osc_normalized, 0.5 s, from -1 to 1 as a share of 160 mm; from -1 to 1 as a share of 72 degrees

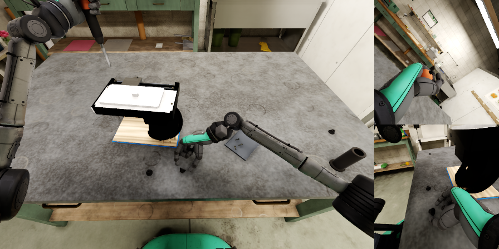R 378 4 26, -59 30 -75, 46 89 0, 20, tips 15 23 124, 15 71 125, 6 43 74, -10 40 66, -22 39 59. L 688 207 440, 50 -86 7, -86 -50 -8, 0, tips 36 -64 103, 20 -36 70, 5 -35 69, -9 -32 64, -22 -32 59. Base. Camera 137 -1 531, 64 -1 -77, -1 -100 0

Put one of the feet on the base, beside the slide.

[-0.040, 0.026, -0.060, -0.004, -0.011, 0.004, 0.58, 0.000, 0.000, 0.000, 0.000, 0.000, 0.000, 0.000, 0.000, 0.000, 0.000, 0.000, 0.000, 0.000, 0.000, 0.000, 0.000, 0.000, 0.000, 0.000, 0.000, 0.000, 1.00, 0.000, 0.000, 0.000, 0.000, 0.000, 0.000, 0.006, 0.000, 0.000, 0.000, 0.000, 0.000, 0.004, 0.000, -0.006, 0.000, 0.000, 0.000]
